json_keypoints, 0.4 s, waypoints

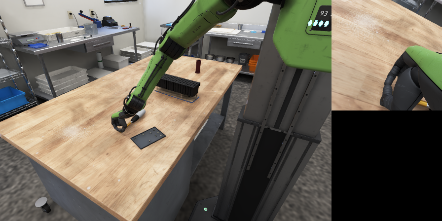R 71 -653 15, 15 -2 -99, -14 -99 0, 0, tips 17 39 106, 19 52 108, 7 44 64, -10 42 57. Base. Camera 581 -80 606, -73 -42 -54, -50 87 0
{"arm": {"points": [52.5, -649.6, 133.8, 72.0, -642.7, 15.2, 69.2, -662.5, 15.2], "thumb": [17.1, 39.0, 105.6], "index": [19.1, 51.9, 107.7], "middle": [6.8, 44.4, 64.5], "ring": [-9.8, 42.2, 57.3]}, "base": [0.0, 0.0, 0.000]}

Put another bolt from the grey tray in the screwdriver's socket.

{"arm": {"points": [59.0, -649.7, 119.3, 78.9, -642.8, 0.7, 76.2, -662.6, 0.8], "thumb": [17.8, 41.9, 104.4], "index": [20.0, 49.6, 105.6], "middle": [6.8, 44.4, 64.4], "ring": [-9.8, 41.4, 57.5]}}
